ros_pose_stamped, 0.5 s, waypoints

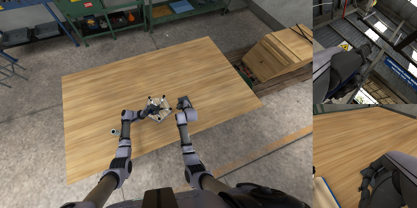R 495 -220 77, 25 43 -87, 74 -66 -11, 0, tips 15 40 108, 21 52 109, 5 45 66, -12 42 59, -27 39 54. L 367 -38 307, -61 -72 33, -70 30 -65, 0, tips 66 -94 79, 21 -41 73, 5 -39 73, -11 -36 71, -28 -44 73. Base. Camera 215 -7 890, 36 -4 -93, -12 -99 0
right_pose: {position: {x: 0.4945, y: -0.2202, z: 0.0767}, orientation: {x: -0.887, y: -0.383, z: -0.206, w: 0.153}}
right_gripper: {position: 0.0000}
right_thumb: {thumb_x: 0.0154, thumb_y: 0.0401, thumb_z: 0.1078}
right_index: {index_x: 0.0213, index_y: 0.0516, index_z: 0.1095}
right_middle: {middle_x: 0.0050, middle_y: 0.0445, middle_z: 0.0664}
right_ring: {ring_x: -0.0116, ring_y: 0.0416, ring_z: 0.0593}
right_little: {little_x: -0.0274, little_y: 0.0387, little_z: 0.0538}
left_pose: {position: {x: 0.3665, y: -0.0385, z: 0.3066}, orientation: {x: 0.031, y: -0.577, z: 0.592, w: 0.562}}
left_gripper: {position: 0.0000}
left_thumb: {thumb_x: 0.0661, thumb_y: -0.0944, thumb_z: 0.0794}
left_index: {index_x: 0.0213, index_y: -0.0406, index_z: 0.0733}
left_middle: {middle_x: 0.0050, middle_y: -0.0389, middle_z: 0.0726}
left_ring: {ring_x: -0.0108, ring_y: -0.0359, ring_z: 0.0705}
left_little: {little_x: -0.0281, little_y: -0.0437, little_z: 0.0728}
base: {forward: 0.0000, left: 0.0000, turn_left: 0.000}

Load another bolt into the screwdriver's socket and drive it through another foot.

right_pose: {position: {x: 0.4798, y: -0.1420, z: 0.0972}, orientation: {x: -0.736, y: -0.468, z: -0.392, w: 0.292}}
right_thumb: {thumb_x: 0.0168, thumb_y: 0.0427, thumb_z: 0.1065}
right_index: {index_x: 0.0213, index_y: 0.0477, index_z: 0.1072}
right_middle: {middle_x: 0.0050, middle_y: 0.0445, middle_z: 0.0665}
right_ring: {ring_x: -0.0117, ring_y: 0.0414, ring_z: 0.0588}
right_little: {little_x: -0.0276, little_y: 0.0391, little_z: 0.0532}
left_pose: {position: {x: 0.3662, y: -0.0386, z: 0.3071}, orientation: {x: 0.030, y: -0.579, z: 0.591, w: 0.561}}
left_thumb: {thumb_x: 0.0643, thumb_y: -0.0954, thumb_z: 0.0795}
left_index: {index_x: 0.0213, index_y: -0.0416, index_z: 0.0696}
left_middle: {middle_x: 0.0050, middle_y: -0.0406, middle_z: 0.0672}
left_ring: {ring_x: -0.0109, ring_y: -0.0380, ring_z: 0.0656}
left_little: {little_x: -0.0282, little_y: -0.0435, little_z: 0.0713}
base: {forward: 0.0000, left: -0.0002, turn_left: 0.000}
